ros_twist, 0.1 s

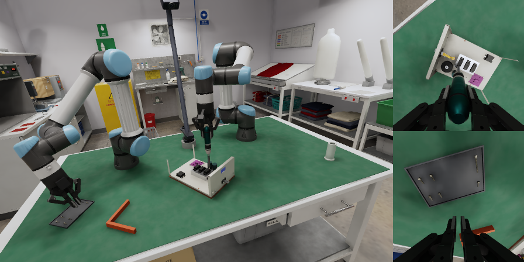R 434 -596 843, 10 29 -95, -68 72 15, 8. L 400 6 1012, 1 -1 -100, -54 -84 0, 30. Camera 1167 -251 1360, -89 24 -38, 29 95 -8

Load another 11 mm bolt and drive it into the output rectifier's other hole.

right_twist: {linear: {x: 0.016, y: -0.058, z: -0.034}, angular: {x: -0.28, y: -0.12, z: 0.70}}
right_gripper: {position: 0.009}
left_twist: {linear: {x: 0.000, y: 0.000, z: 0.000}, angular: {x: 0.00, y: 0.00, z: 0.00}}
left_gripper: {position: 0.020}
